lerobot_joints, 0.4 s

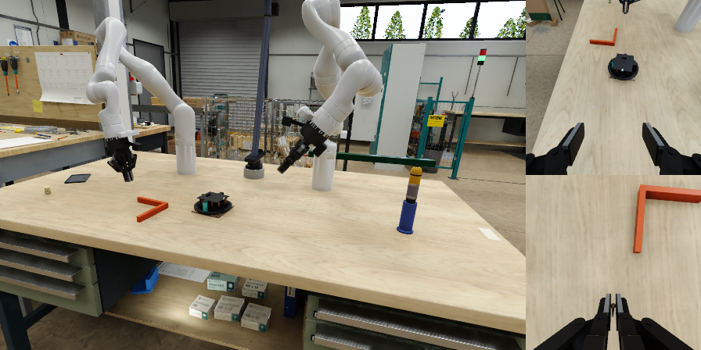R joints -55 41 -51 120 29 37 75, 404 -381 80, 1 24 -97, 100 -4 0, 6. L joints 13 31 38 107 -55 77 -39, 471 236 200, 0 -61 -79, -100 0 0, 76. Camera 1278 377 410, -93 -24 -29, -26 96 3
{"right_j1.pos": -55.3, "right_j2.pos": 41.0, "right_j3.pos": -51.2, "right_j4.pos": 119.8, "right_j5.pos": 28.9, "right_j6.pos": 37.3, "right_j7.pos": 75.1, "right_grip.pos": 7, "left_j1.pos": 13.4, "left_j2.pos": 30.8, "left_j3.pos": 38.4, "left_j4.pos": 107.1, "left_j5.pos": -54.6, "left_j6.pos": 77.4, "left_j7.pos": -39.4, "left_grip.pos": 89}

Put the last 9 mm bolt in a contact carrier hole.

{"right_j1.pos": -45.7, "right_j2.pos": 36.1, "right_j3.pos": -37.6, "right_j4.pos": 120.5, "right_j5.pos": 37.3, "right_j6.pos": 35.4, "right_j7.pos": 63.0, "right_grip.pos": 0, "left_j1.pos": 13.4, "left_j2.pos": 30.8, "left_j3.pos": 38.4, "left_j4.pos": 107.1, "left_j5.pos": -54.6, "left_j6.pos": 77.4, "left_j7.pos": -39.3, "left_grip.pos": 89}
